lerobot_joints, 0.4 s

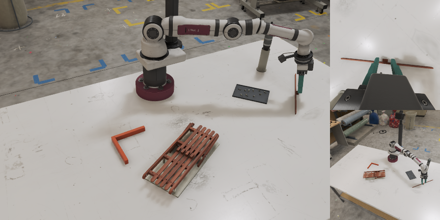R joints -59 82 19 -20 81 -9, 310 548 37, 6 19 -98, 71 -70 -9, 34. Camera 1057 -483 827, -69 35 -63, 45 89 0
{"j1.pos": -59.5, "j2.pos": 82.4, "j3.pos": 18.7, "j4.pos": -20.0, "j5.pos": 80.6, "j6.pos": -9.1, "grip.pos": 42}

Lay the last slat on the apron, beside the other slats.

{"j1.pos": -59.4, "j2.pos": 82.5, "j3.pos": 21.5, "j4.pos": -18.1, "j5.pos": 76.5, "j6.pos": -8.1, "grip.pos": 42}
